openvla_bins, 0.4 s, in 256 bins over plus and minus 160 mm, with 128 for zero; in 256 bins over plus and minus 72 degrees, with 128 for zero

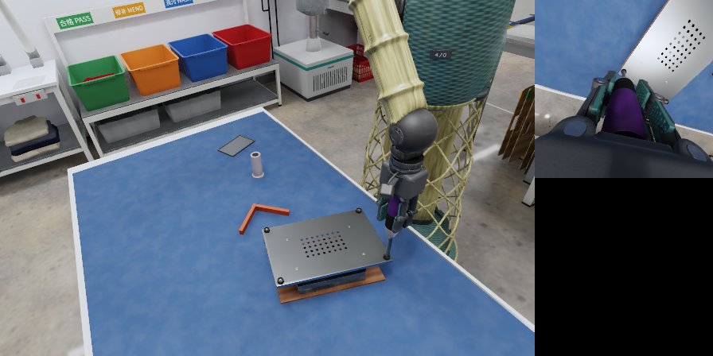R 295 90 801, 8 79 61, -50 -50 71, 35. Base. Camera 831, -9 -78 -61

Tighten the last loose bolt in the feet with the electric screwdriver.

128 129 129 128 128 128 57 128 128 128
